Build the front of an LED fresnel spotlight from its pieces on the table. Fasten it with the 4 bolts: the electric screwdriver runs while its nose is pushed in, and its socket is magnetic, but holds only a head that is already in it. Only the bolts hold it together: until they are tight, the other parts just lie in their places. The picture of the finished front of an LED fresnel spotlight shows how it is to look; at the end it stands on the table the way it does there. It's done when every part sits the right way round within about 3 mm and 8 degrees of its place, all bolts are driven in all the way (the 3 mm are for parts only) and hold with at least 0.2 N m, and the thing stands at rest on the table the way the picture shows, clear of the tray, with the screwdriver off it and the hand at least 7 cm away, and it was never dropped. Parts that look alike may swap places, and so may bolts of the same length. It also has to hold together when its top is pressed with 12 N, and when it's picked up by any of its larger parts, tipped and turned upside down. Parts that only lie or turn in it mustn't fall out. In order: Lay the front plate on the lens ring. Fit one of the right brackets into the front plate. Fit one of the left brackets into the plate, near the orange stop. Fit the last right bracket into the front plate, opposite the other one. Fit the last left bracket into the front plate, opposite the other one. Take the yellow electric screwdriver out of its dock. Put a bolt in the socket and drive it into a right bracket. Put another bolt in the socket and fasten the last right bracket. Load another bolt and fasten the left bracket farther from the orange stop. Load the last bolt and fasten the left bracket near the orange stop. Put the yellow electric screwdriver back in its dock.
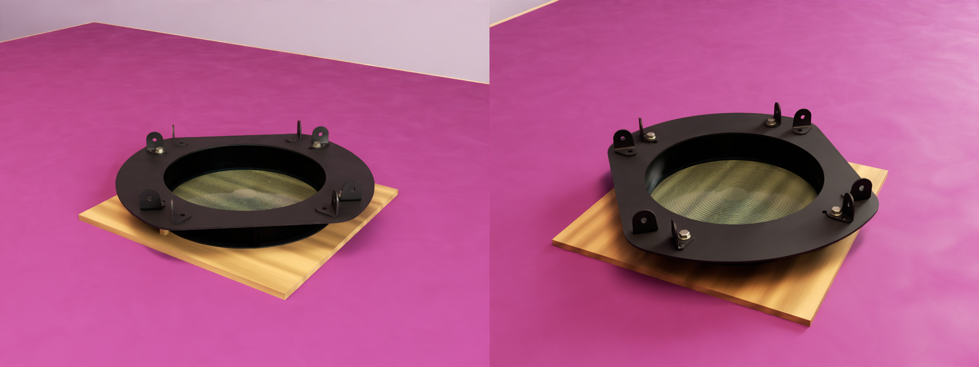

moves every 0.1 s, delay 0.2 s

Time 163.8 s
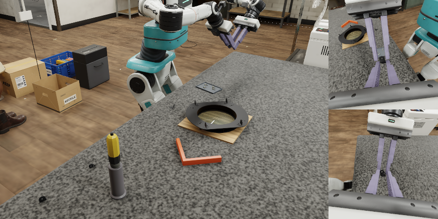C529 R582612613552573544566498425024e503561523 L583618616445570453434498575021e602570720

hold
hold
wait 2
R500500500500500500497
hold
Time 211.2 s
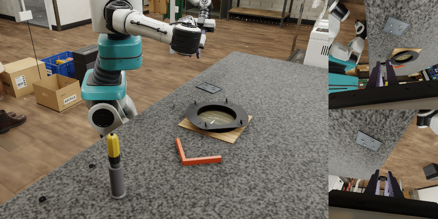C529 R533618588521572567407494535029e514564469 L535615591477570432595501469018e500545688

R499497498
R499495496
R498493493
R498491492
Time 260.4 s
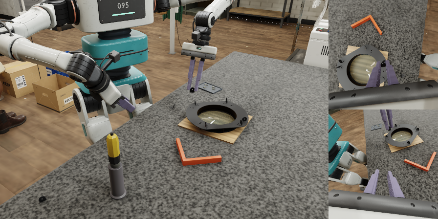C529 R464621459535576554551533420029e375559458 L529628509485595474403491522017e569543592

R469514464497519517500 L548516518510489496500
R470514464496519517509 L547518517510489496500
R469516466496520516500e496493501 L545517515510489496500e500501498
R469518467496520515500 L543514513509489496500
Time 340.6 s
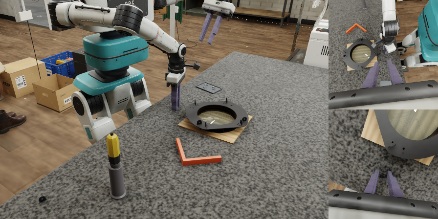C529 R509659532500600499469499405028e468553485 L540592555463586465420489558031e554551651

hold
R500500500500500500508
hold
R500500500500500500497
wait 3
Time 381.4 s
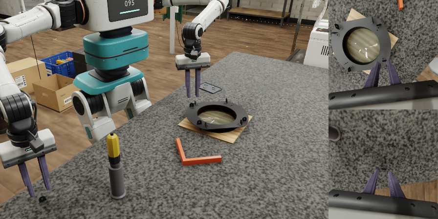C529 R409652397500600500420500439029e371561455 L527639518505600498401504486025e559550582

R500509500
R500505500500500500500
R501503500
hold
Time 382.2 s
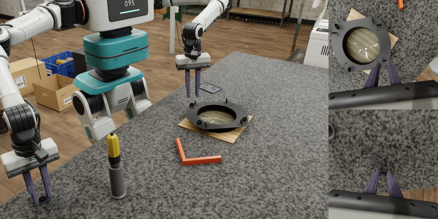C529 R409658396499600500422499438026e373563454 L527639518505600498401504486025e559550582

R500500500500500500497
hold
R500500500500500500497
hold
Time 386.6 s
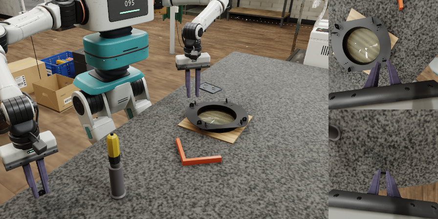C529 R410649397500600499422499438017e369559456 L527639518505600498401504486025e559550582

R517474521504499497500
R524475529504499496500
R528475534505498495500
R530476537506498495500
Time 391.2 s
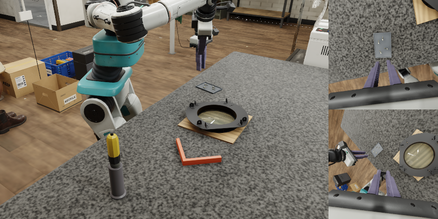C529 R534592527502587549498550413017e477548447 L543639596505600501437504422025e527550665

R490500481500505500500 L503500480500505500500
R492500485500504500500 L502500484500505500500
R495500491500503501500 L501500490
L501500496
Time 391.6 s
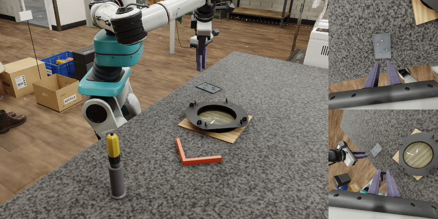C529 R531592522504587549494550413017e471549444 L544639591504600502433504426025e528550659

R499500499500500500500
L500500499
hold
L500500499500501500500
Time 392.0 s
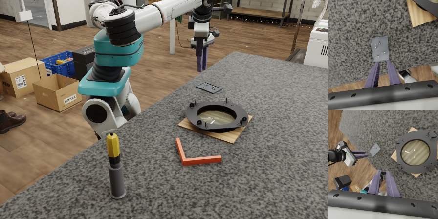C529 R530592521505587549492550414017e469549443 L544639589505600502432505426025e529550658

R500500500
L500500500500500500500
hold
hold
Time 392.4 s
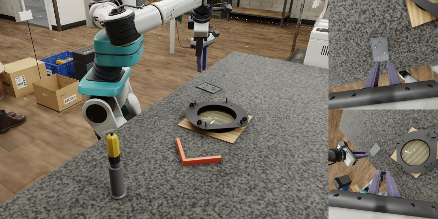C529 R530592521505587549492550413017e469549443 L544639589505600502432505427025e529550658

R501502500499498499500
R503505500498496498500
R508510501497492496500
R512515501495487494500
R516520501494482492500
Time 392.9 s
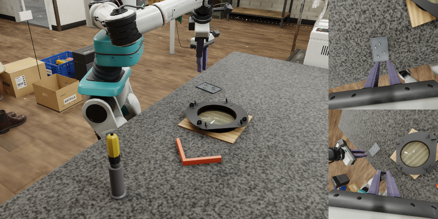C529 R532594521505588547500547412017e471550444 L544639589505600502432505427025e529550658

R519524501492478490500
R520526501492477490500
R520526500492476490500
R520526499491476491500
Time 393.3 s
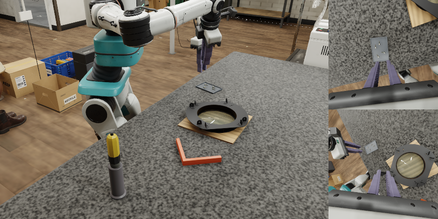C529 R540604521503592539533536413017e481552449 L544639589505600502432505427025e529550658

R521525499491476491500
R521525499492475492500
R521526498492475493500e520504516
R521526499492475494500
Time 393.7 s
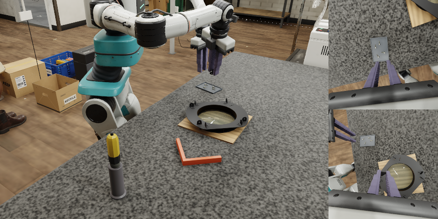C529 R549615521502596528567520429017e490555455 L544639589505600502432505427025e529550658

R520526500492475494500
R520525501492475495500
R520523501492474496500
R520522500492474496500
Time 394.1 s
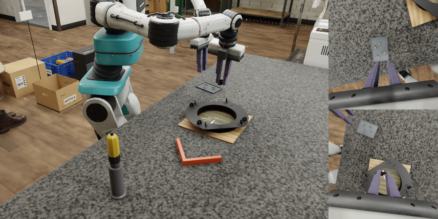C529 R559626521501599517590507458017e499557463 L544639589505600502432505427025e529550658

R520523500492474497500
R519522500493476498500
R516520501494479498500
R512515501495484498500
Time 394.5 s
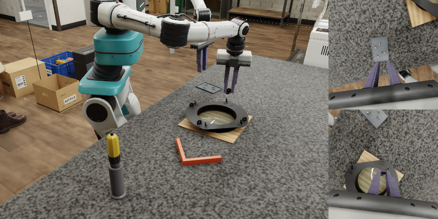C529 R567636522499600506600501495017e507560474 L544639589505600502432505427025e529550658

R508510501497489499500
R504506500498494500500
hold
R500500500500500499500
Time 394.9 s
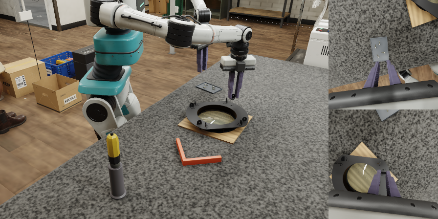C529 R571641522500600501599500513017e510562479 L544639589505600502432505427025e529550658

hold
hold
hold
hold
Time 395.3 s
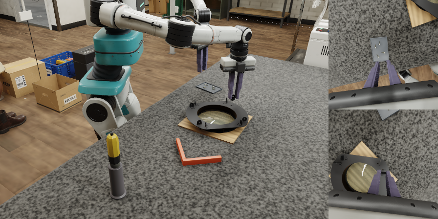C529 R571641522501600501599499513017e510562479 L544639589505600502432505427025e529550658

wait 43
R501502500
R502504501499500500500
R502508502
R502511503498501499500
R501511502
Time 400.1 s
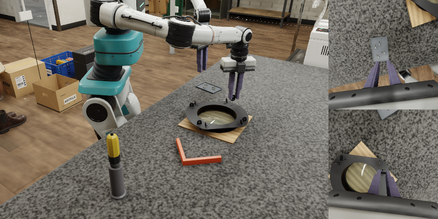C529 R572642523501600500599499513017e511563480 L544639589505600502432505427025e529550658

R500510502
R499508500
R499506500500500499500
R500504499
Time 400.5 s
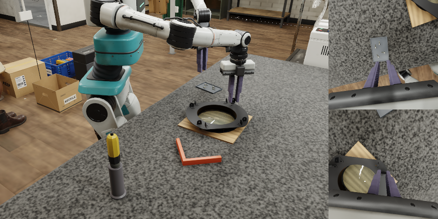C529 R572647524501600499599499512017e511565482 L544639589505600502432505427025e529550658

hold
R500501500
hold
hold
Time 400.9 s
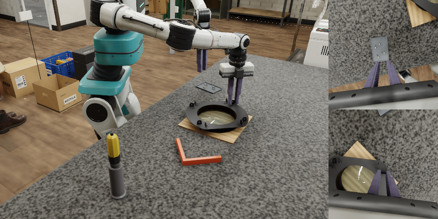C529 R572648523502600499599498512017e511565481 L544639589505600502432505427025e529550658

hold
hold
hold
hold
hold
hold
hold
hold
hold
hold
hold
hold
hold
hold
hold
hold
hold
hold
hold
hold
hold
hold
hold
hold
hold
hold
hold
hold
hold
hold
hold
hold
hold
hold
hold
hold
hold
hold
hold
hold
hold
hold
hold
R499501501
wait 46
R500500500500500500507
hold
hold
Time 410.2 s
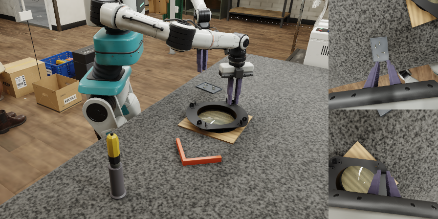C529 R571648524502600499599498512017e511565481 L544639589505600502432505427025e529550658

hold
hold
R501498500
R501493501
R501488501
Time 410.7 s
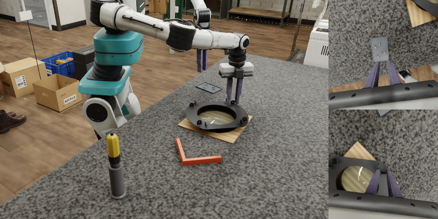C529 R571648524502600498599498512024e511565481 L544639589505600502432505427025e529550658

R501484501
R501480500499500501500
R501481499
R501486500500500500500
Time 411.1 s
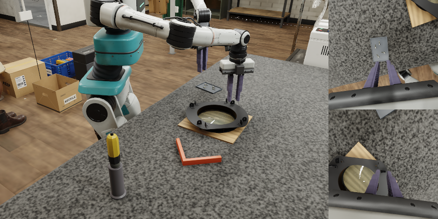C529 R572643524502600498599498512024e511562481 L544639589505600502432505427025e529550658

R500492500
R500496500
hold
hold
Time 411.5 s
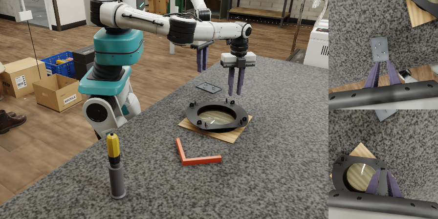C529 R572637524502600498599498512024e511560481 L544639589505600502432505427025e529550658

hold
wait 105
R499500498 L500500499 B500500495
R497500493500502500500 L501500494500501500500 B500500483
R493500483500504500500 L501500486500504500500 B500500468
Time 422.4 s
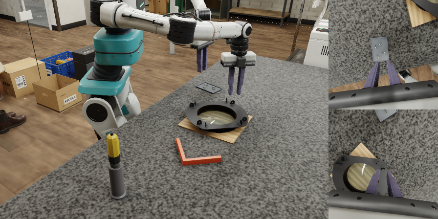C529 R572637523502600498599498512024e511560480 L544639588505600502432504427025e529550657

R489500475500505500500 L500500480500505500500 B500500454
R486500473501506500500 L499500478500506500500 B500500443
R486500476501506500500 L499500479500506500500 B500500435
R487500481500504500500 L498500483500504500500 B500500430
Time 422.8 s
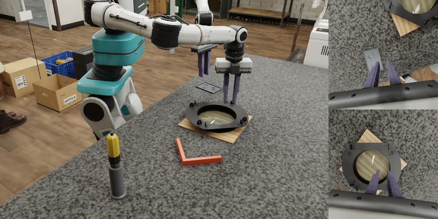C529 R558637497502600498600498492024e491560464 L544639567505600501419504442025e539550638

R490500488500503501500 L497500488500503500500 B500500428
R494500494 L498500494 B500500431
R499500500 L500500500 B500500437
R506500506500498500500 L502500506499498499500 B500500446
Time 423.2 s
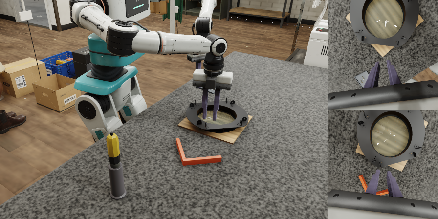C529 R533637468501600498594499466024e461559451 L537639539504600500406504465025e549551609

R512500511499497500500 L505500511499497499500 B500500458
R518500514499496500500 L507500515500496500500 B500500472
R523500517500495500500 L510500519500494501500 B500500487
R524500519500494500500 L510500521500494500500
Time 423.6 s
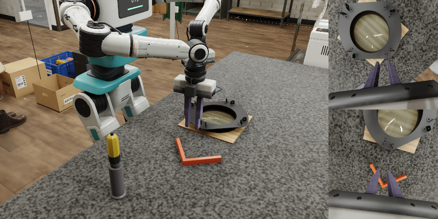C529 R523637460501600497590498457024e448560451 L533639529505600499404505474025e553551598

R521500517500494500500 L509500519500495500500
R513499511500496500500 L505500512500497500500
R506500505 L502500505500498500500
L501500502
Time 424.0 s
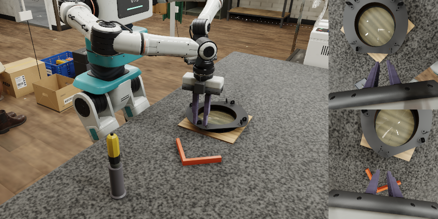C529 R531637466500600498593499464024e457560456 L536639537505600499406504468025e556550605

hold
hold
hold
hold
hold
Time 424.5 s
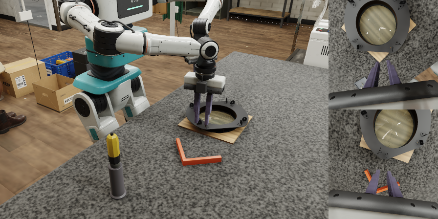C529 R531637467501600498593499464024e457560456 L537639537505600499406505467025e556550606

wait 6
R498499498
R494497494
R488492488500499500500
R481487481500498500500
R474483474500498500500
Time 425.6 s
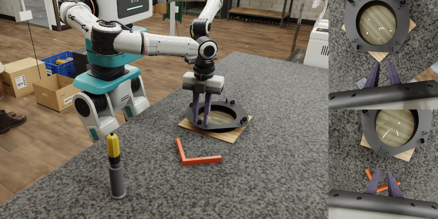C529 R528636464501600498594498465024e454559454 L537639537505600499406504467025e556550606

R469480469501498500500
R467478467501498501500
R466478468501497501500
R465478469
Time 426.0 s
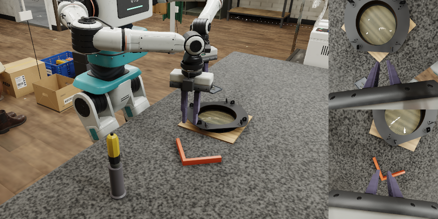C529 R516627451501600498595498468024e440555447 L537639537505600499406504467025e556550606

R462477468500498501500
R462477468500497501525
R465477468
R467478468501498501537
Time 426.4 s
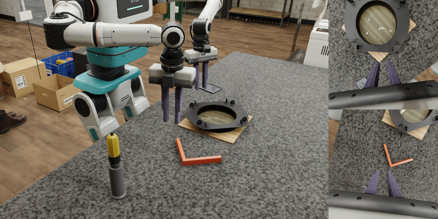C529 R500617437501600499596499472024e424552443 L537639537505600499406504467025e556550606

R467479468501497501500
R466480469
R466479469500498500500
R466478468500497500500
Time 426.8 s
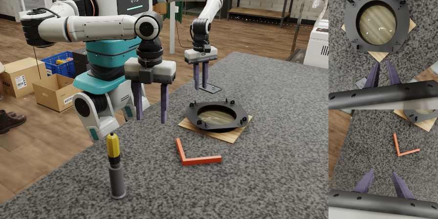C529 R485608424501600500597499475061e412549443 L537639537505600499406504467025e556550606

R465478466500497501500
R468479468500498501500e488491502
R473480473
R479484480500499501500
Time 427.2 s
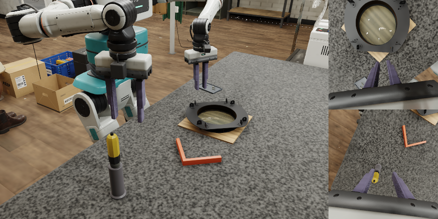C529 R471598410501600501598499479061e404547443 L537639537505600499406505467025e556550606

R486491486500499501500
R492496492
R497498497
hold
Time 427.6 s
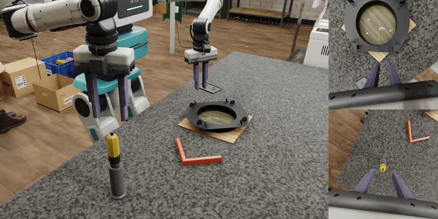C529 R464594403500600502598500480061e403545444 L537639537505600499406505467025e556550606

hold
hold
hold
hold
hold
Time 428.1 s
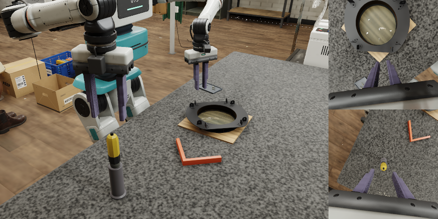C529 R464593403500600501598500480061e403545444 L537639537505600499406505467025e556550606

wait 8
R500500500500500500493
R500503500
R500506499500501500487
R500511499500502500500
R500517500500504500482
R500525501500504500500
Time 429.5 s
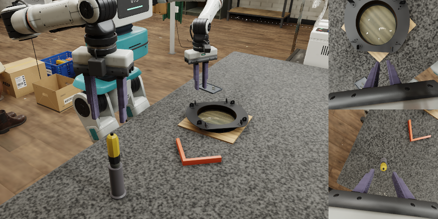C529 R464596403500600501598500479048e403546444 L537639537505600499406505467025e556550606

R501530500500504500500
R502534500500503500500
R501536501
R500534501
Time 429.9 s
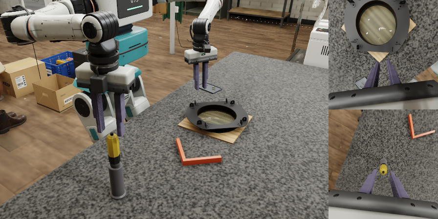C529 R464608403500600501596500473043e401550444 L537639537505600499406505467025e556550606

R498529501
R499524501
R500519500
R501513500
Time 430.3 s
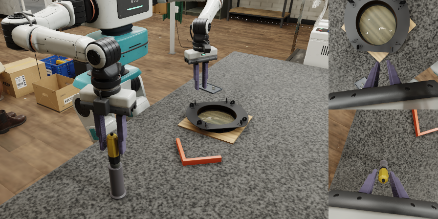C529 R464622403500600501596500473043e400553444 L537639537505600499406505467025e556550606

R500508500
hold
hold
R501500500500500500460
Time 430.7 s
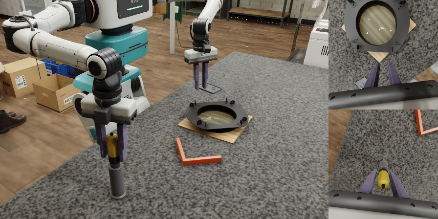C529 R464625403500600501596500473043e401554444 L537639537505600499406505467025e556550606

R500500500500500500460
R500500500500500500460
hold
R500500500500500500490
R500500500500501500490
R500500500500501500490
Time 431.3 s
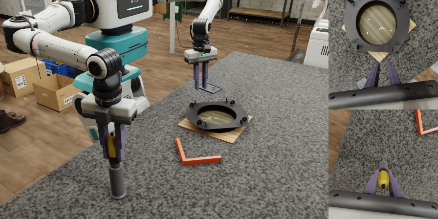C529 R464625403500600501596500473029e401554444 L537639537505600499406505467025e556550606

R500500500500500500500
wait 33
R499498500
R499496500
R500491500
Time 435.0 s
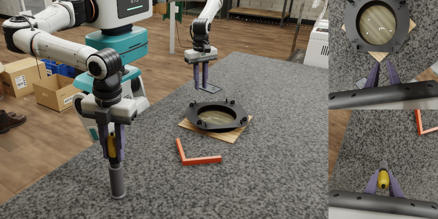C529 R464625403500600501596500473029e401554444 L537639537505600499406505467025e556550606

R501486500
R502478500
R501473500
R501468501
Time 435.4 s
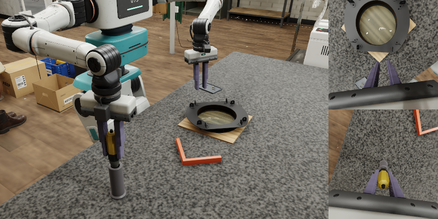C529 R464621403500600501596500472029e400553444 L537639537505600499406505467025e556550606

R501465501
R501463501e502487500
R501463501
R500466501
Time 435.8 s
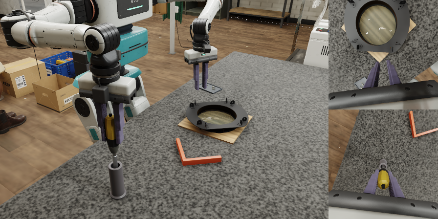C529 R465607403500600501596500473029e401549444 L537639537505600499406505467025e556550605

R499470500
R500477500
R500486500
hold
